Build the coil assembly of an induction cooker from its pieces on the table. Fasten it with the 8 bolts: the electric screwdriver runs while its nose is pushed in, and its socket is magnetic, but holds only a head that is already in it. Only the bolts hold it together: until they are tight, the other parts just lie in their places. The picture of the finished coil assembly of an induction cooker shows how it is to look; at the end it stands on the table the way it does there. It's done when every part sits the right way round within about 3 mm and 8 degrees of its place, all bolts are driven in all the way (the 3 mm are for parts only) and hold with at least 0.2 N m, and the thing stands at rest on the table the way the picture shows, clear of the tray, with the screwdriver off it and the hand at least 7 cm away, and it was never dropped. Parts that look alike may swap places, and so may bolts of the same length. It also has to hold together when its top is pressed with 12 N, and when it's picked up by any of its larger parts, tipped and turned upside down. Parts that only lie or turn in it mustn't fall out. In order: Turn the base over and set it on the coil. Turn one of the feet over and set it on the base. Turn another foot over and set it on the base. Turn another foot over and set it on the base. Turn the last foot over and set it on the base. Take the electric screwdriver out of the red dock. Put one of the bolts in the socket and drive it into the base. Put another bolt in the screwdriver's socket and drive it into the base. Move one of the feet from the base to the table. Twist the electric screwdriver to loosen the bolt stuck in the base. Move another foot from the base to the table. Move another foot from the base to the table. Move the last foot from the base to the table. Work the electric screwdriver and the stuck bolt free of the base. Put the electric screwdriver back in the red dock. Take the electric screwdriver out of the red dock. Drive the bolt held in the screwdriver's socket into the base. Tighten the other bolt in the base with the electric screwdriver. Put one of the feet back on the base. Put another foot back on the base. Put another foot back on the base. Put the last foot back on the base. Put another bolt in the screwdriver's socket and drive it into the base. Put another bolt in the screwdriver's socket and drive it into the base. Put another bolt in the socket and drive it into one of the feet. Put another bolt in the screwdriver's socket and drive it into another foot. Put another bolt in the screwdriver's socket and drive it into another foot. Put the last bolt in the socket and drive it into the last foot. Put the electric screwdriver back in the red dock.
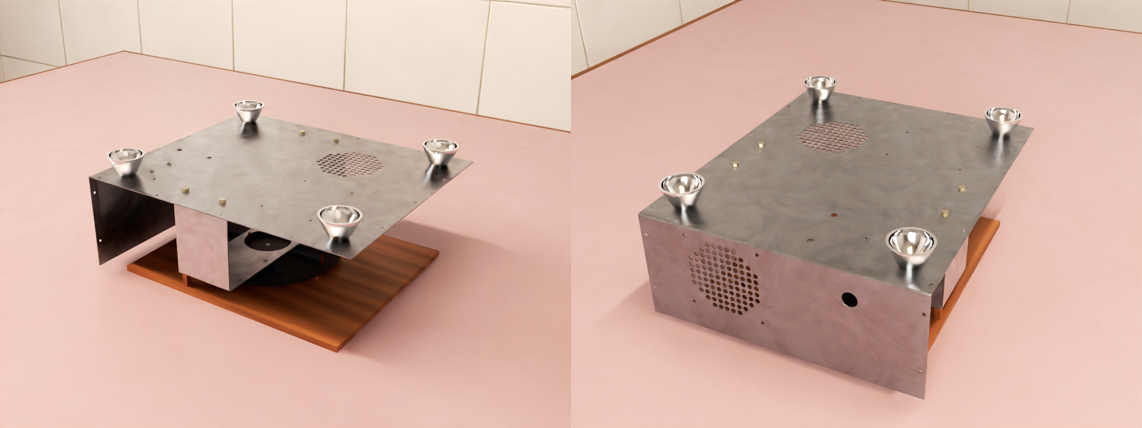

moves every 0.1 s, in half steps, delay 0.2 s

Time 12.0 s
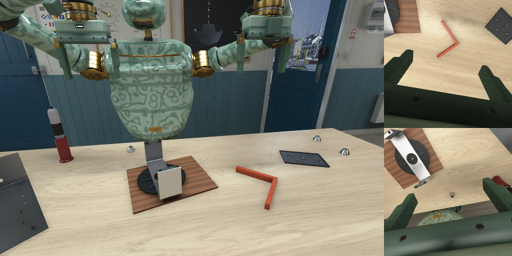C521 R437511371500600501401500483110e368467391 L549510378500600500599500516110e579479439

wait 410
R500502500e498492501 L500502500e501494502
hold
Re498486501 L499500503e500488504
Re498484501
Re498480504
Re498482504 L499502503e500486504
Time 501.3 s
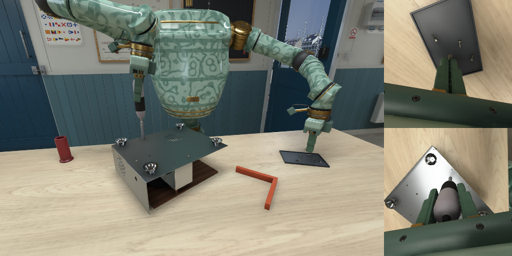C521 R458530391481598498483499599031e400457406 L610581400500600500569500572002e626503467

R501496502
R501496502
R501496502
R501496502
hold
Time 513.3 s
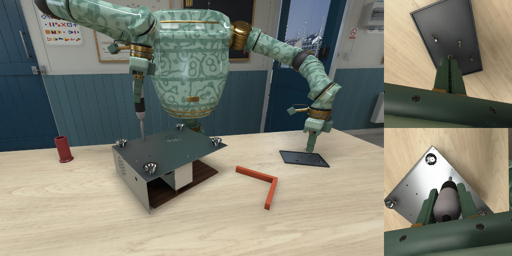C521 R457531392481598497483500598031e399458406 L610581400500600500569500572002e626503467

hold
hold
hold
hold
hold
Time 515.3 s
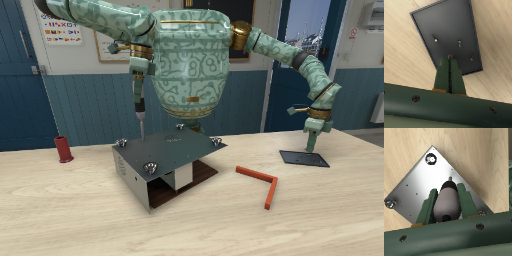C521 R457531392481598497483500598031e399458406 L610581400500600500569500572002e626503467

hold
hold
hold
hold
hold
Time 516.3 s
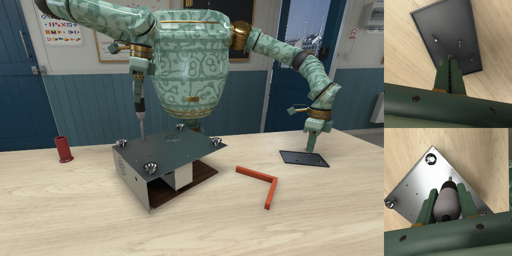C521 R457531391482598497483500598031e399458406 L610581400500600500569500572002e626503467

hold
hold
hold
hold
hold
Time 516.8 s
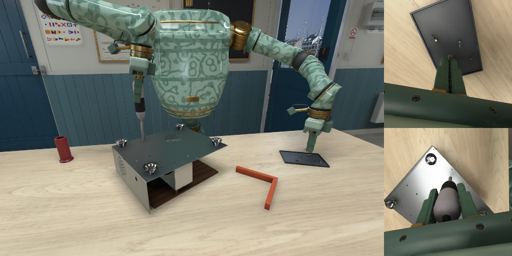C521 R457531392481598497483500598031e399458406 L610581400500600500569500572002e626503467

hold
hold
hold
hold
hold
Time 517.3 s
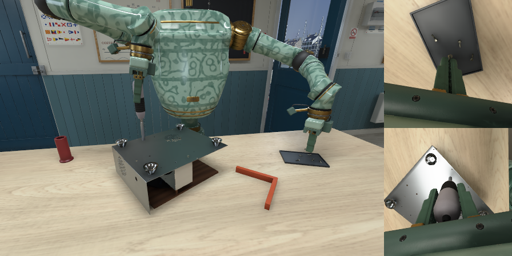C521 R457531392481598497483500598031e399458406 L610581400500600500569500572002e626503467

hold
hold
hold
hold
hold
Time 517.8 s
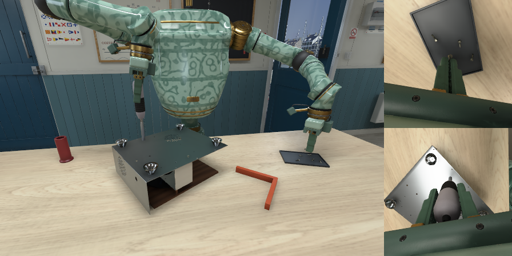C521 R457531392482598497483500598031e399458406 L610581400500600500569500572002e626503467

hold
hold
hold
hold
hold
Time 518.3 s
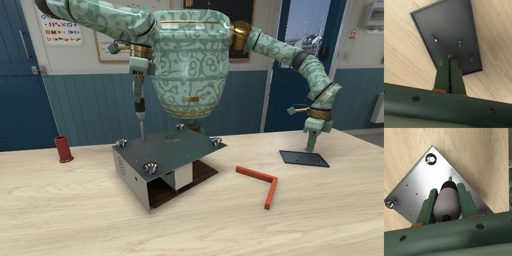C521 R457531392482598497483500598031e399458406 L610581400500600500569500572002e626503467

hold
hold
hold
hold
hold
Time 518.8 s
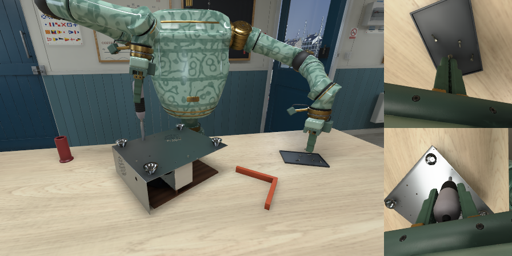C521 R457531392481598497483500598031e399458406 L610581400500600500569500572002e626503467

hold
hold
hold
hold
hold
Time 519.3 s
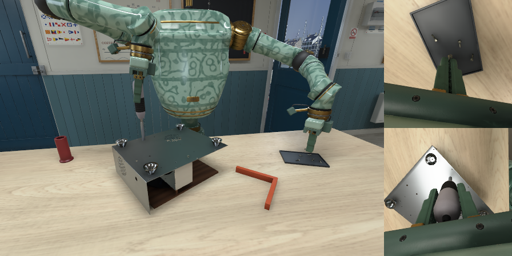C521 R457531392481598497483500598031e399458406 L610581400500600500569500572002e626503467

hold
hold
hold
hold
hold
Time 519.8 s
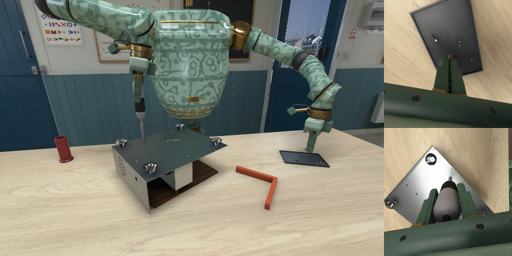C521 R457531392482598497483500598031e399458406 L610581400500600500569500572002e626503467

hold
hold
hold
hold
hold
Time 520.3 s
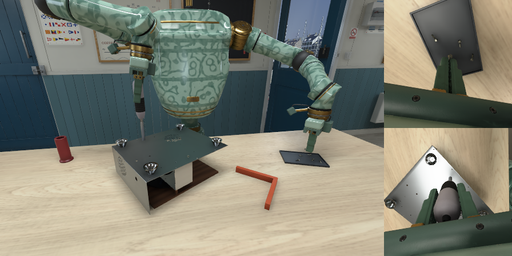C521 R457531392481598497483500598031e399458406 L610581400500600500569500572002e626503467

hold
hold
hold
hold
hold
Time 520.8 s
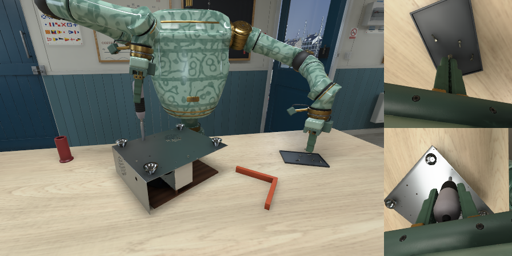C521 R457531392482598497483500598031e399458406 L610582400500600500569500572002e626503467

hold
hold
hold
hold
hold
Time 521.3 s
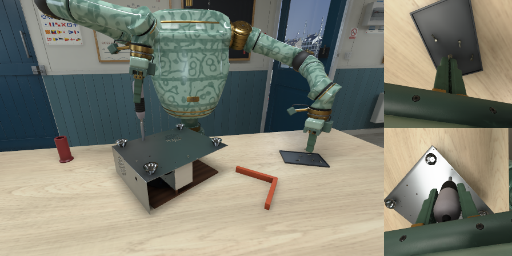C521 R457531392482598497483500598031e399458406 L610581400500600500569500572002e626503467

hold
hold
hold
R502496499
hold
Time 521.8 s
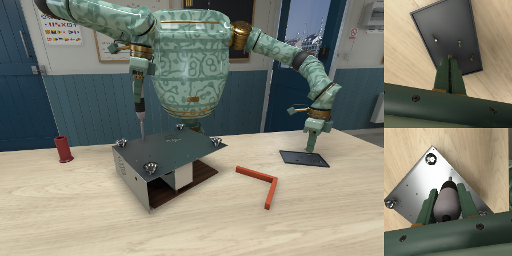C521 R457531392482598497483500598031e399458406 L610582400500600500569500572002e626503467

R501498502
hold
hold
hold
hold
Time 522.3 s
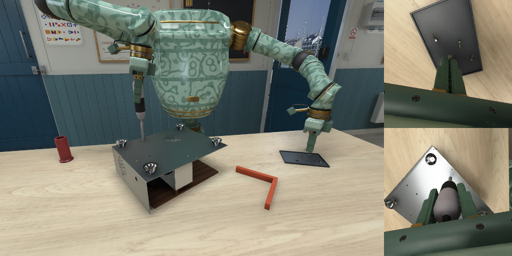C521 R457531392482598497483500598031e399458406 L610581400500600500569500572002e626503467

hold
hold
hold
hold
hold
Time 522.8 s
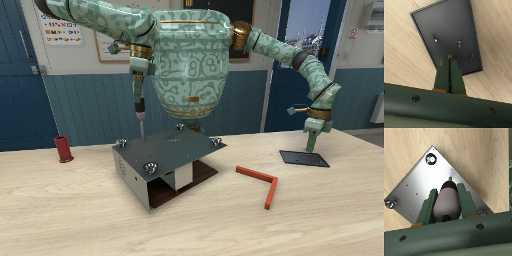C521 R457531392482598497483500598031e399458406 L610581400500600500569500572002e626503467

hold
hold
hold
hold
hold
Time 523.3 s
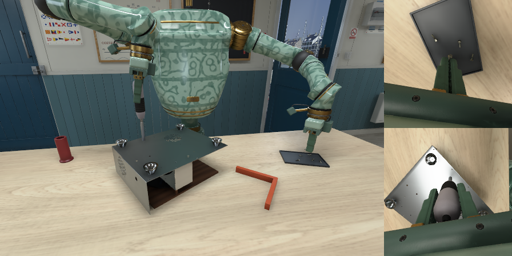C521 R457531392482598497483500599031e399458406 L610581400500600500569500572002e626503467

hold
hold
hold
hold
hold
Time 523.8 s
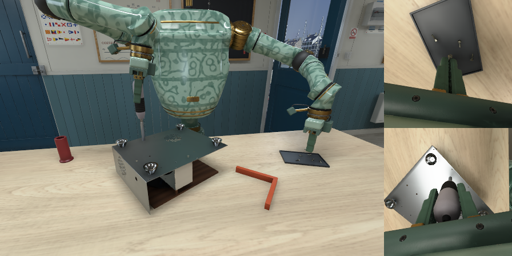C521 R457531392482598497483500598031e399458406 L610581400500600500569500572002e626503467

hold
hold
hold
hold
hold
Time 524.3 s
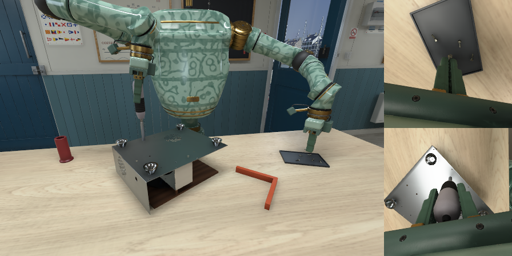C521 R457531392482598497483500598031e399458406 L610581400500600500569500572002e626503467

hold
hold
hold
hold
hold
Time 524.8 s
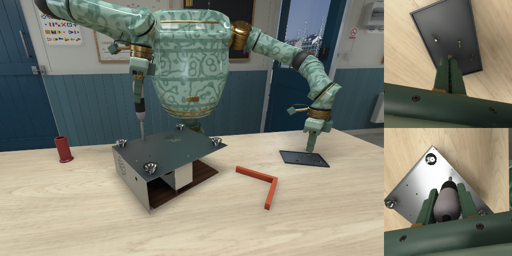C521 R457531392482598497483500598031e399458406 L610581400500600500569500572002e626503467

hold
hold
hold
hold
hold
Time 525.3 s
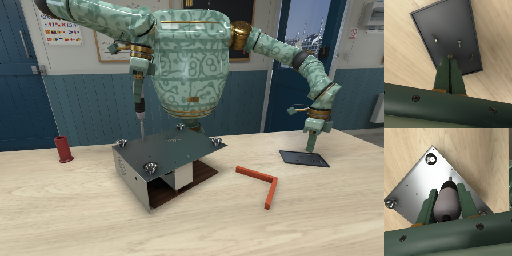C521 R457531392482598497483500598031e399458406 L610581400500600500569500572002e626503467

hold
hold
hold
hold
hold
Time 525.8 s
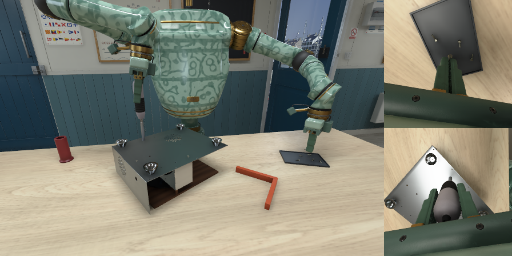C521 R457531392482598497483500598031e399458406 L610581400500600500569500572002e626503467

R500496500
hold
R500494500
hold
hold
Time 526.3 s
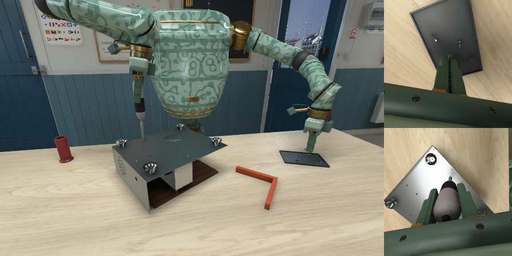C521 R457531392482598497483500598031e399458406 L610582400500600500569500572002e626503467

R501498502500500500500
hold
hold
hold
hold
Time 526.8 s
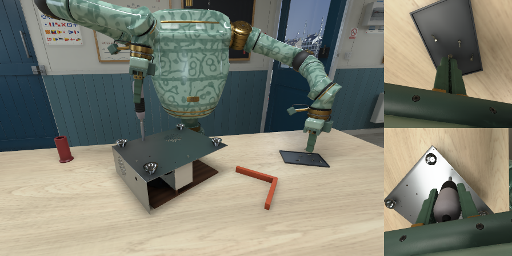C521 R457531392482598497483500598031e399458406 L610581400500600500569500572002e626503467

hold
hold
hold
hold
hold
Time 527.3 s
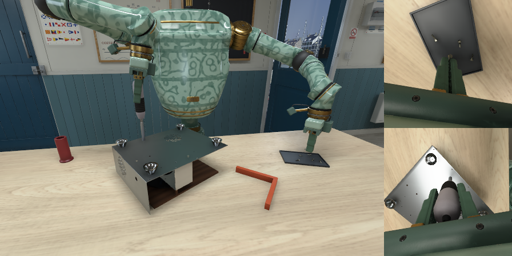C521 R457531392482598497483500598031e399458406 L610581400500600500569500572002e626503467

hold
hold
hold
hold
hold
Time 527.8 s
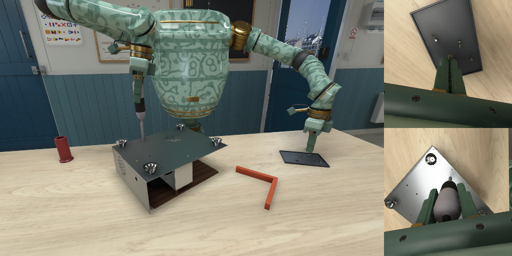C521 R457531392482598497483500598031e399458406 L610581400500600500569500572002e626503467

hold
hold
hold
hold
hold
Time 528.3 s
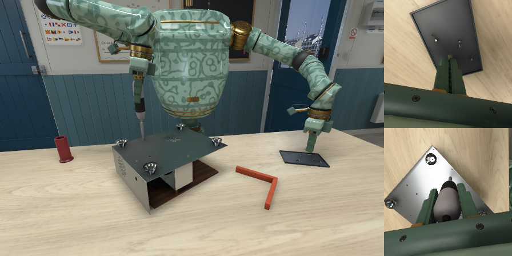C521 R457531392482598497483500598031e399458406 L610581400500600500569500572002e626503467

hold
hold
hold
hold
hold
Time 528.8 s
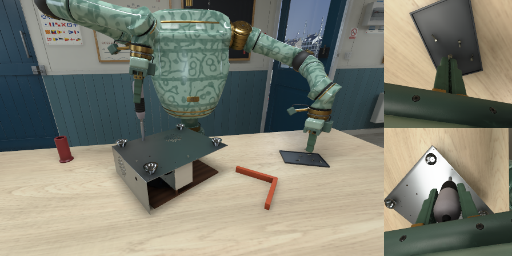C521 R457531392482598497483500598031e399458406 L610581400500600500569500572002e626503467

hold
hold
hold
hold
hold
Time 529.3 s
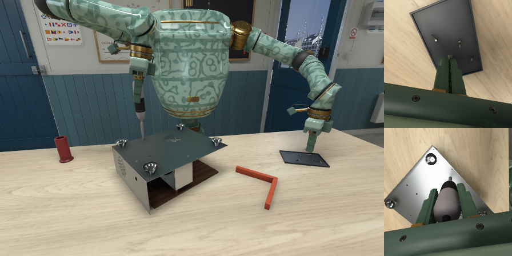C521 R457531392482598497483500598031e399458406 L610581400500600500569500572002e626503467

hold
hold
hold
hold
hold
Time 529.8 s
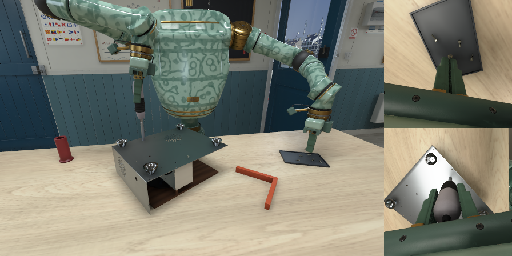C521 R457531392482598497483500598031e399458406 L610581400500600500569500572002e626503467

hold
hold
hold
hold
hold
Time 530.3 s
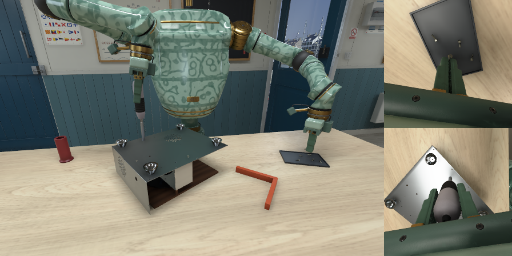C521 R457531392482598497483500598031e399458406 L610581400500600500569500572002e626503467

hold
hold
hold
hold
hold
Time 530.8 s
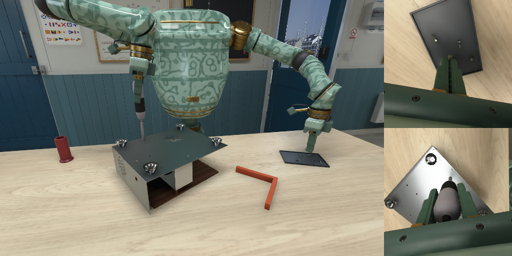C521 R457531392482598497483500598031e399458406 L610581400500600500569500572002e626503467

hold
hold
hold
hold
hold
